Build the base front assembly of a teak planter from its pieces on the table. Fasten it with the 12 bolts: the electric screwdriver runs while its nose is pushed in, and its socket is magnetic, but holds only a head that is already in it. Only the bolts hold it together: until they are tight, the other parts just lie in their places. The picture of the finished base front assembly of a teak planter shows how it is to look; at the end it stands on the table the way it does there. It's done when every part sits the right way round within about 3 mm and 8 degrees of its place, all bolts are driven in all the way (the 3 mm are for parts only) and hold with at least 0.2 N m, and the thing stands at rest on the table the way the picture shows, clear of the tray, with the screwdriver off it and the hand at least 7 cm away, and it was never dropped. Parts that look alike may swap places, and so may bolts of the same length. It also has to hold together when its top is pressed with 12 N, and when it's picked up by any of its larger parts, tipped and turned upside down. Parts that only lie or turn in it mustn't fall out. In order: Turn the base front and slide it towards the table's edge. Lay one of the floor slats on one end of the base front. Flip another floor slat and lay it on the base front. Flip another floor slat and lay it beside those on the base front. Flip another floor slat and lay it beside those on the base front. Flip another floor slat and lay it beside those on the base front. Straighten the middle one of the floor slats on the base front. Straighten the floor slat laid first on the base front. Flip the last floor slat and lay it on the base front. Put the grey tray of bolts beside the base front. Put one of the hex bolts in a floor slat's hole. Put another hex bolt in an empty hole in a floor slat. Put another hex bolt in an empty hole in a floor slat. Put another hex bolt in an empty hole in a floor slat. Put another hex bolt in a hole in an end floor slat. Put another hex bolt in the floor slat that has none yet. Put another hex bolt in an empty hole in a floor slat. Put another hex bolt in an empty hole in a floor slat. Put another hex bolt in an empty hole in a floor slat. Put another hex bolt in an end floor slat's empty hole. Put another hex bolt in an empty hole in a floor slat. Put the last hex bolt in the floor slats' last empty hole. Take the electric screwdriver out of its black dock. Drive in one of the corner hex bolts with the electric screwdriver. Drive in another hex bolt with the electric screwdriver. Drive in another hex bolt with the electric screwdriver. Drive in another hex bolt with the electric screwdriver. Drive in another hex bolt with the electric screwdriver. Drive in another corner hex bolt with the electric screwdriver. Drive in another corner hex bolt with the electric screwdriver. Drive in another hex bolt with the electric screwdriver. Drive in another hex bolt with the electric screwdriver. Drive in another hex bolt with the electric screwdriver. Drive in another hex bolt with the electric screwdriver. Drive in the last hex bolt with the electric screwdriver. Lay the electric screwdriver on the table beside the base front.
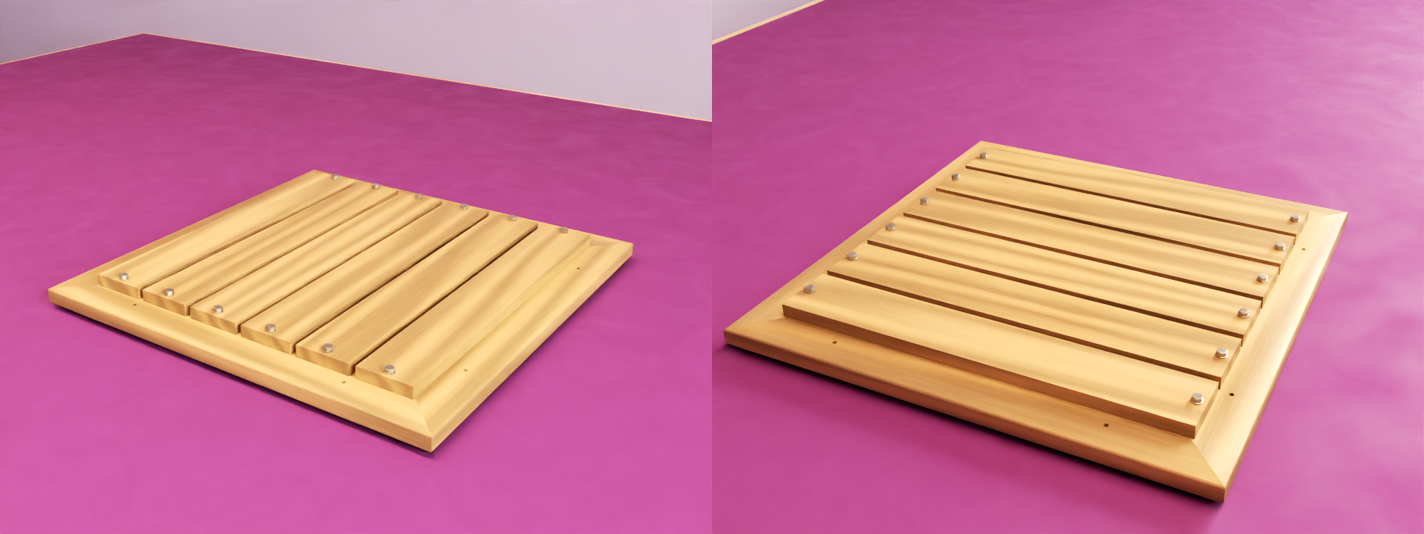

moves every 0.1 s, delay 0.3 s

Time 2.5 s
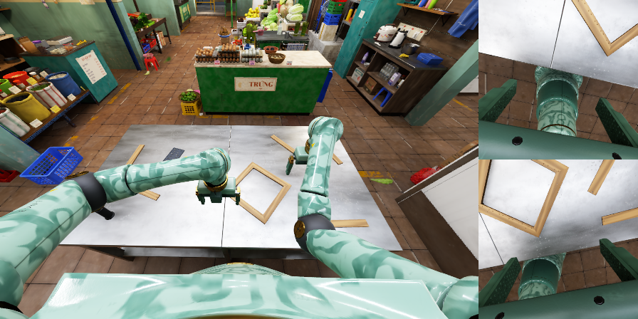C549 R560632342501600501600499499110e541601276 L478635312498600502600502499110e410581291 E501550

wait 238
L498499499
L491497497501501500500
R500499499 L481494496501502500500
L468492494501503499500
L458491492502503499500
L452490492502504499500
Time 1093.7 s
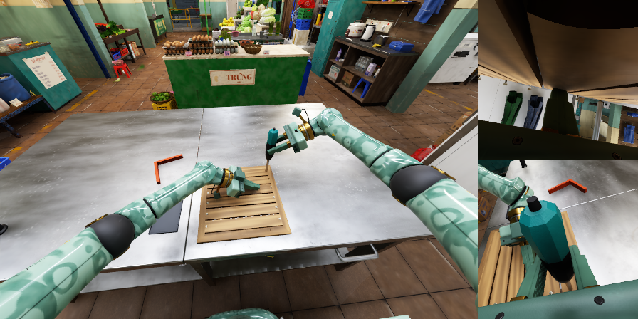C544 R522601365413549495494501600032e590570298 L515634340586551507491500600000e426591279 E494545

R500506500
hold
hold
R501506499
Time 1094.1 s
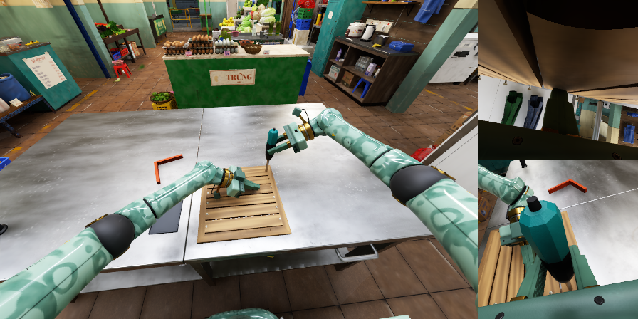C544 R522601365413549495494501600032e590570298 L515634340586551507491500600000e426591278 E494545

hold
hold
hold
hold
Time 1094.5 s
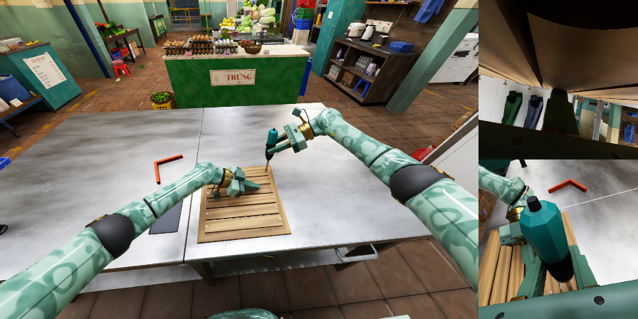C544 R522601365413549495494501600032e590570298 L515634340586551507491500600000e426591279 E494545

hold
R500506500
hold
hold
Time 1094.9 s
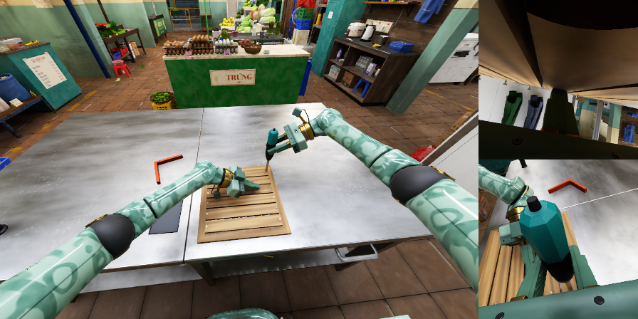C544 R522601365413549495494501600032e590570298 L515634340586551507491500600000e426591278 E494545

hold
R500506499
hold
hold
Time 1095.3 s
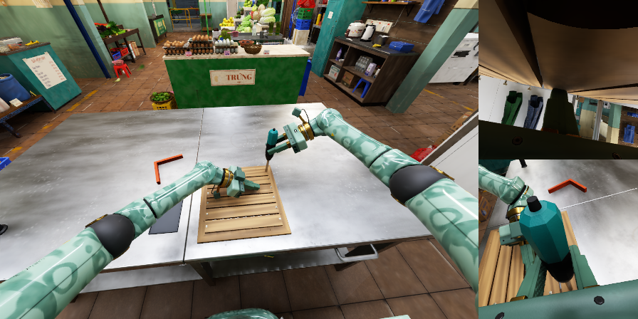C544 R522602365413549495494501600032e590570298 L515634340586551508491500600000e426591279 E494545

hold
hold
R501506499
hold
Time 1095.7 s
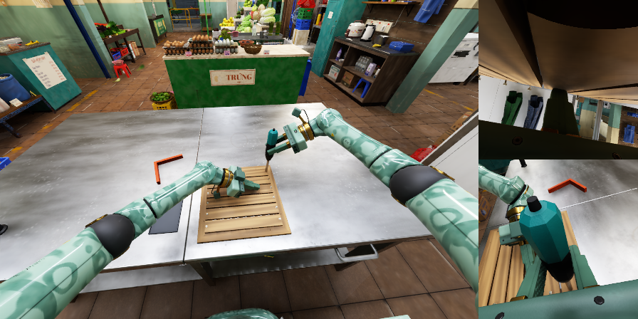C544 R522602365413549495494501600032e590570298 L515634340586551507491500600000e426591279 E494545

hold
R500506500
hold
hold
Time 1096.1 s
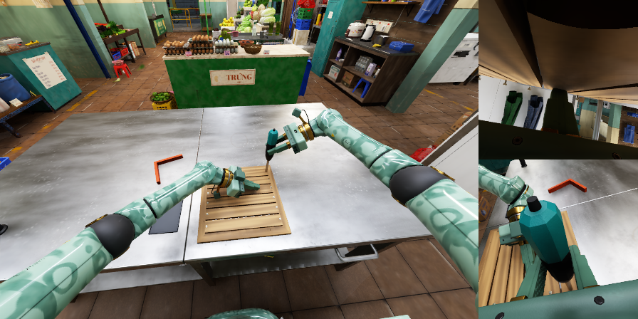C544 R522602365413549495494500600032e590570297 L515634340586551507491500600000e426591279 E494545

hold
hold
hold
hold
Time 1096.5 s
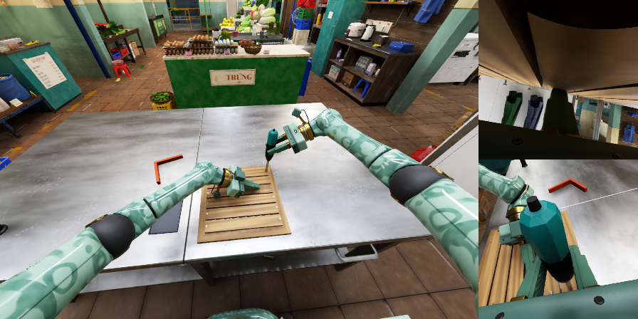C544 R522602365413549494493501600032e590570298 L515634340586551507491500600000e426591279 E494545

hold
R501507499
R501506499
hold
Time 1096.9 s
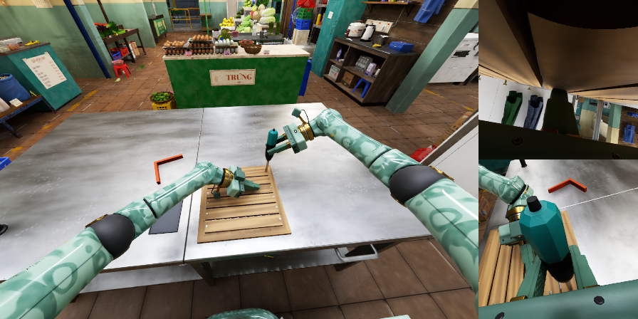C544 R522602365413549495494501600032e590570298 L515634340586551508491500600000e426591279 E494545

hold
hold
hold
hold
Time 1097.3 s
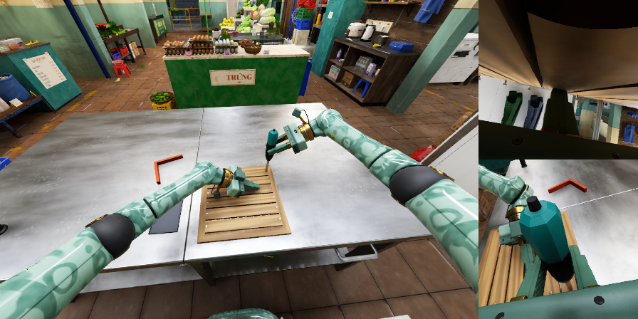C544 R522602365413549495494500600032e590570298 L515634340586551507491500600000e426591279 E494545

hold
Re462545492
hold
R503509501
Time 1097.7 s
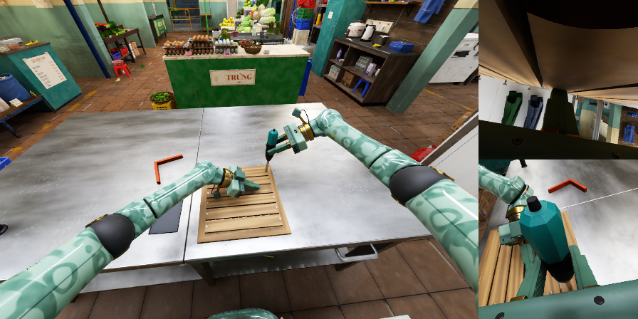C544 R522602365413549495494500600032e590570298 L515634340586551508491500600000e426591279 E494545

R504507501
R501501500
R500495501
R500488501
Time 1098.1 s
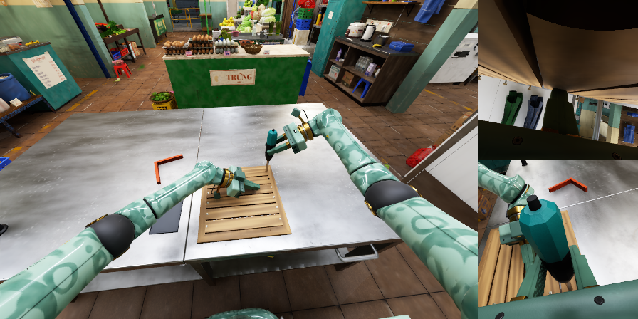C544 R522602365413549494494500600032e581581296 L515634340586551507491500600000e427591279 E494545

R501484498
R502483495
R503492488
R503496481500499501500
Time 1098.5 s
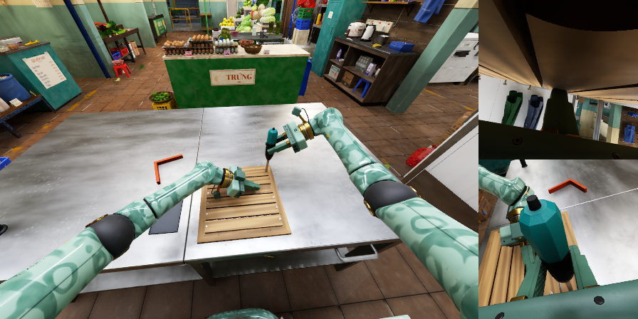C544 R522599365413550494494501600032e582580296 L515634339586551507492500600000e426591278 E494545

R503498478
R501498482
R500499488
hold
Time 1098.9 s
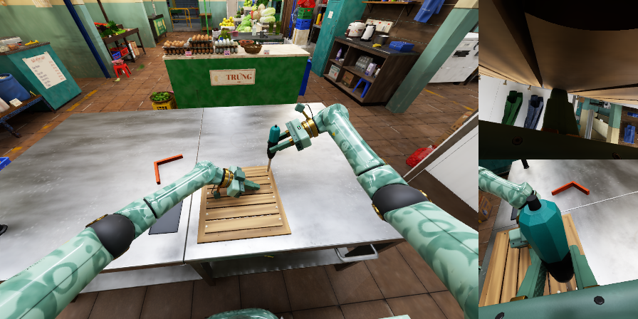C544 R523596359413550494494501600032e587583291 L515634340586551507492500600000e426591278 E494545

hold
hold
hold
hold
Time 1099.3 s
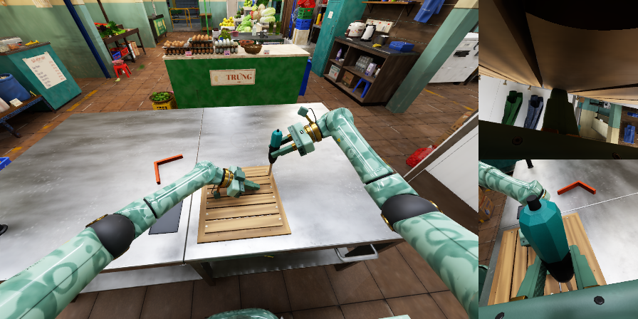C544 R523596355413550494494501600032e589584289 L515634340586551507491500600000e426591278 E494545

hold
hold
hold
hold
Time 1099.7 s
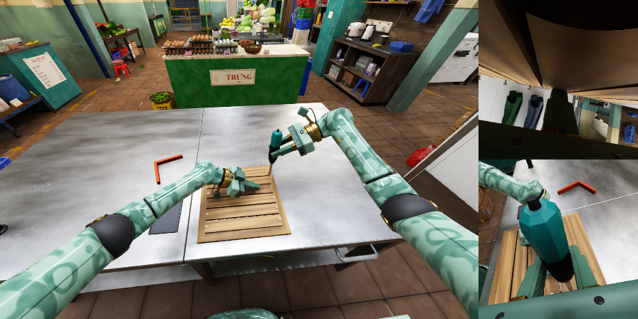C544 R523596355413550494493501600032e589584289 L515634340586551507491500600000e426591278 E494545

hold
hold
hold
hold
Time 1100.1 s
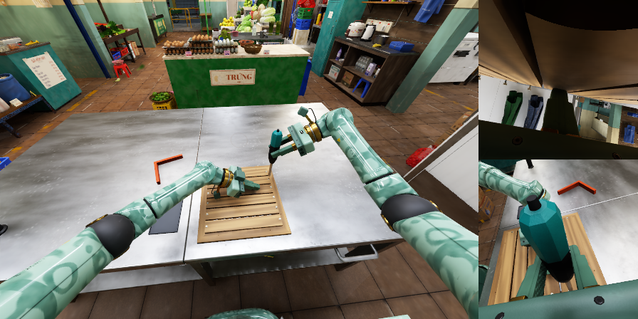C544 R523596355413550494493501600032e589584289 L515634340586551507491500600000e426591278 E494545

hold
hold
hold
hold
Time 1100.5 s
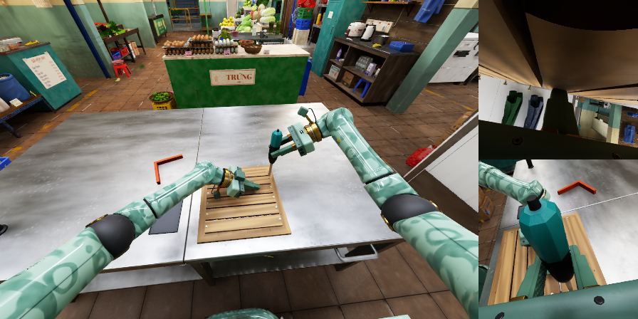C544 R523596355413550494493501600032e589584289 L515634340586551507491500600000e426591278 E494545

hold
hold
hold
hold
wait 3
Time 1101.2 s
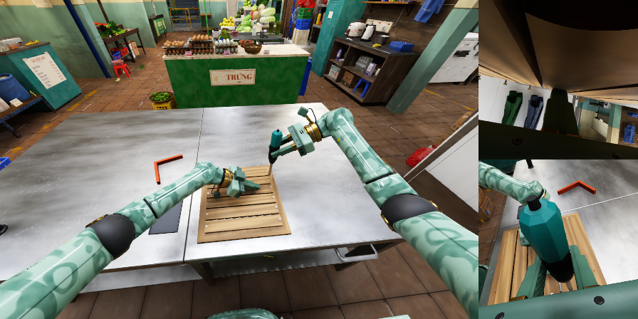C544 R523596355413550494493501600032e589584289 L515634340586551507491500600000e426591278 E494545

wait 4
R500501498
R500504497
R500505497
R500505497
R500505498
R500505499
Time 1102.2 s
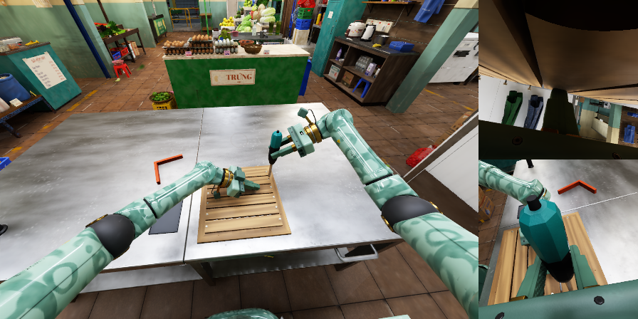C544 R523597354413550494494501600032e590585288 L515634340586551507491500600000e426591278 E494545

R500505500
R500506500
R500506499499500500500
hold
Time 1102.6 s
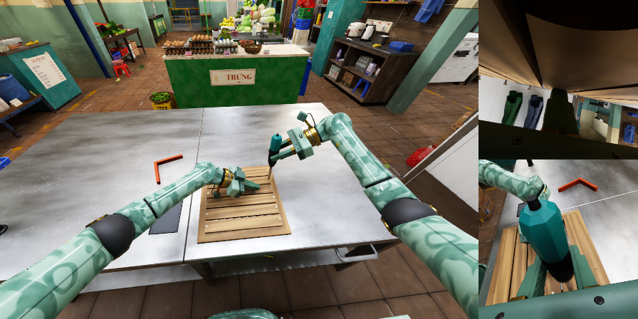C544 R523600353413549494493500600032e589586287 L515634340586551507491500600000e426591278 E494545

R500504499
hold
R500504499
R500505499
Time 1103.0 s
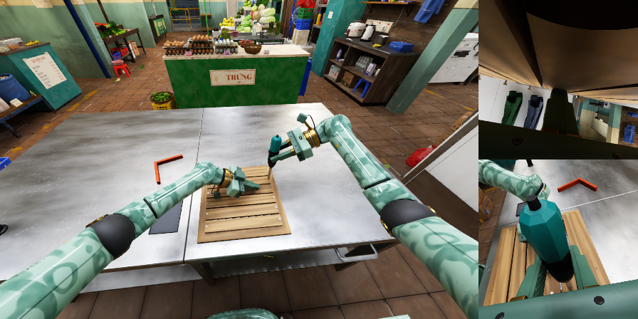C544 R523600354413549494494500600032e589587287 L515634340586551507491500600000e426591278 E494545

hold
R501504499
hold
R501505500
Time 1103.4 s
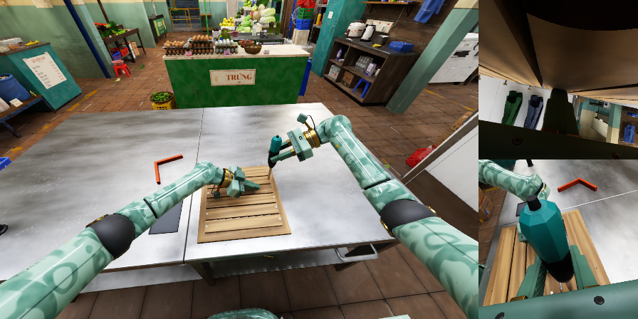C544 R523601354413549494494500600032e589587287 L515634340586551507491500600000e426591278 E494545

hold
hold
R500505499
hold
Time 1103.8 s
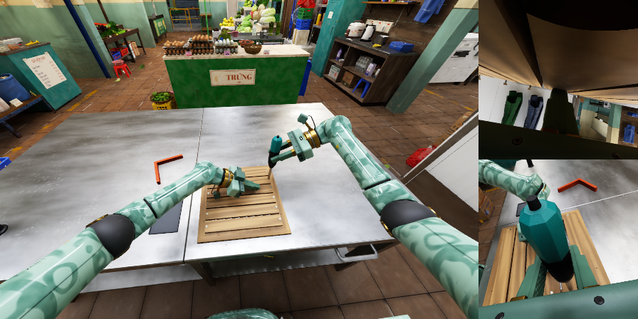C544 R524601354413548494493500600032e589587287 L515634340586551507491500600000e426591278 E494545

hold
hold
R500505499
hold
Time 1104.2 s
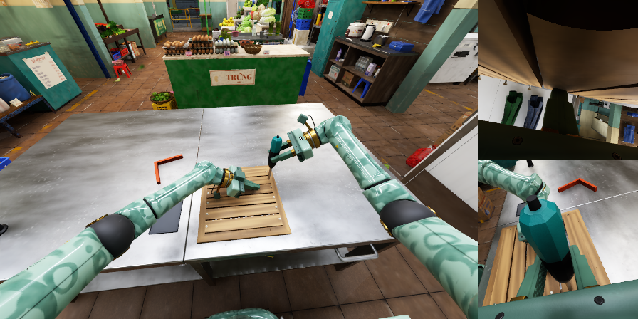C544 R524601354413548494494500600032e589587287 L515634340586551507491500600000e426591278 E494545

hold
hold
R500505499
hold
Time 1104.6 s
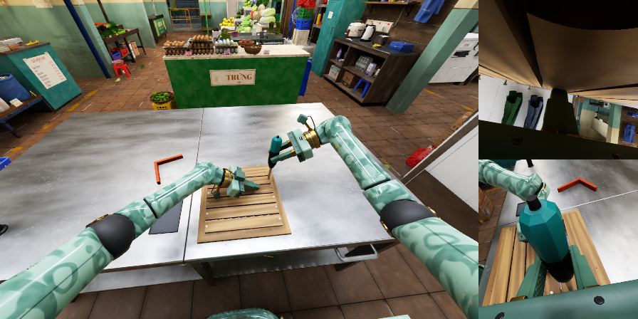C544 R524601354413548494494500600032e589587287 L515634340586551507491500600000e426591278 E494545

hold
R500506499
hold
hold
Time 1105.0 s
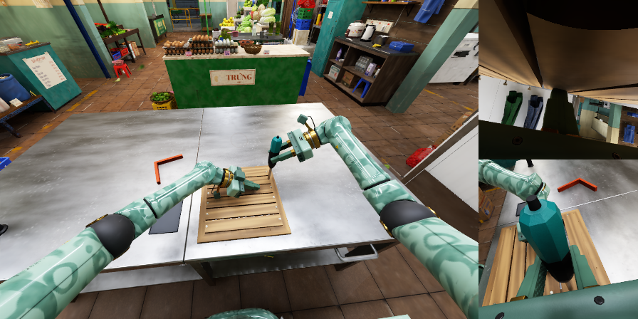C544 R524601354413548494494500600032e589587287 L515634340586551507491500600000e426591278 E494545

R500505500
hold
R500505499
hold
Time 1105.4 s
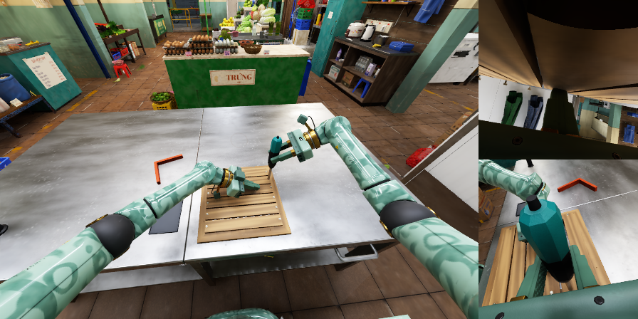C544 R524601354413548494494500600032e589587287 L515634340586551507491500600000e426591279 E494545

hold
R500506499
hold
R500505499
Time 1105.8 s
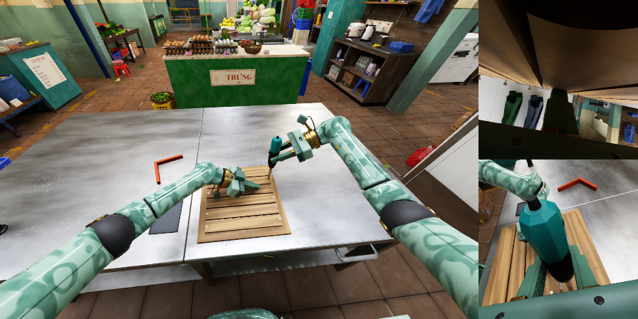C544 R524601354413548494494500600032e589587287 L515634340586551507491500600000e426591278 E494545

hold
hold
hold
R500505499
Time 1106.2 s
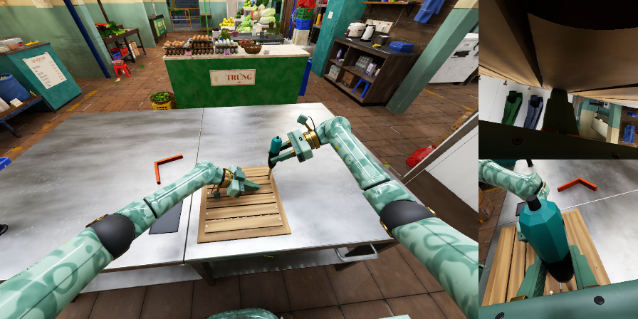C544 R524601354413548494494500600032e589587287 L515634340586551507491500600000e426591278 E494545

hold
R500506499
hold
R500505499
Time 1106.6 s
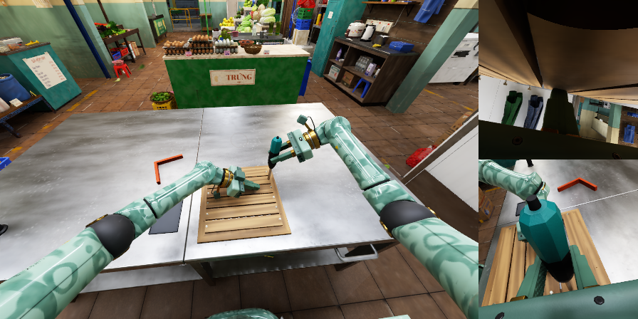C544 R524602354413548494494500600032e589587287 L515634340586551507491500600000e426591278 E494545

hold
hold
R500505499
hold
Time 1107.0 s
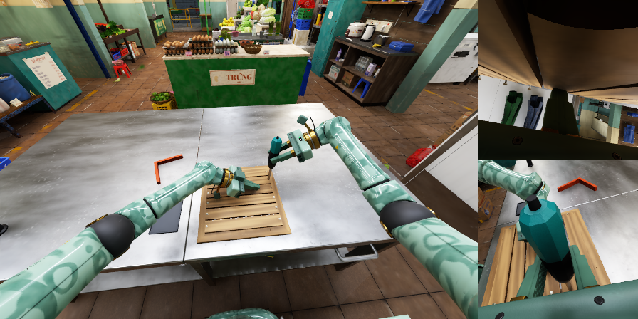C544 R524602354413548494494500600032e589587287 L515634340586551507491500600000e426591278 E494545

R500506499
hold
hold
R500505499
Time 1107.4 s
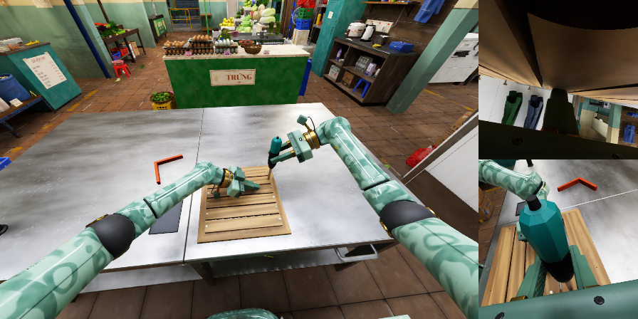C544 R524602354413548494494500600032e589587287 L515634340586551507491500600000e426591278 E494545

hold
hold
R500505499
hold
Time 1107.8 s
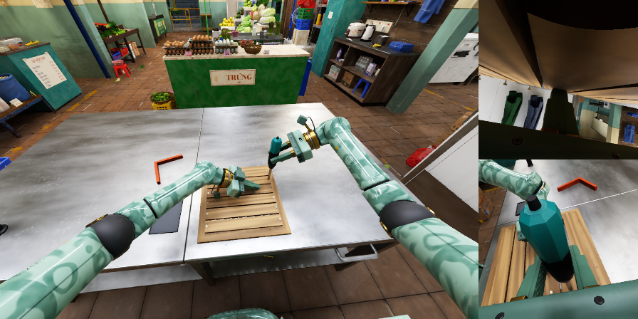C544 R524602354413548494494500600032e589587287 L515634340586551507491500600000e426591278 E494545

R500506499
hold
hold
R500505500
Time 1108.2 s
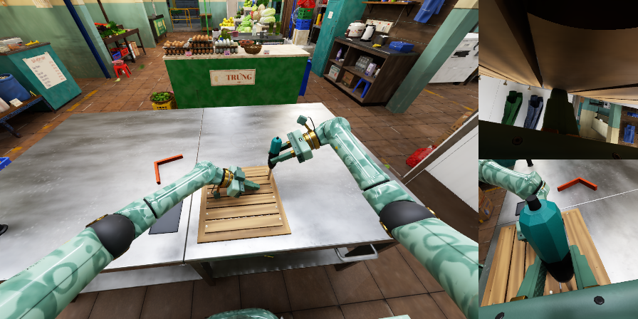C544 R524602354413548494494500600032e589587287 L515634340586551507491500600000e426591278 E494545

hold
hold
R500506499
hold
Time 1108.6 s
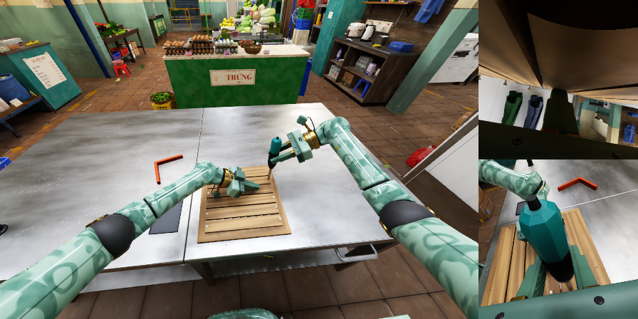C544 R524602354413548494493500600032e589587287 L515634340586551507491500600000e426591279 E494545

hold
R501505499
hold
hold
